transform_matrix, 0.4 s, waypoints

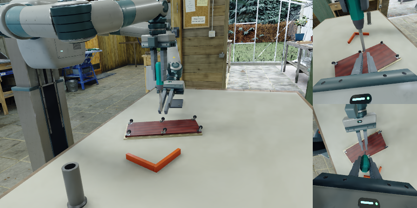R 601 -73 989, 0 0 -100, 96 -28 0, 28. L 601 -49 842, 0 -86 -52, -100 0 0, 15. Base. Camera 882 -897 1156, -33 89 -30, 94 33 -5
right matrix: 0.281 0.960 0.000 0.601 0.960 -0.281 -0.002 -0.073 -0.002 0.001 -1.000 0.989; gripper: 0.028
left matrix: 0.004 -1.000 0.003 0.601 -0.518 -0.005 -0.856 -0.049 0.856 0.002 -0.518 0.842; gripper: 0.015
base: 0.000 0.000 0.000

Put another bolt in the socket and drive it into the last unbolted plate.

right matrix: 0.281 0.960 0.000 0.601 0.960 -0.281 -0.004 -0.074 -0.003 0.001 -1.000 0.991; gripper: 0.000
left matrix: 0.003 -1.000 0.003 0.602 -0.518 -0.004 -0.855 -0.037 0.855 0.001 -0.518 0.849
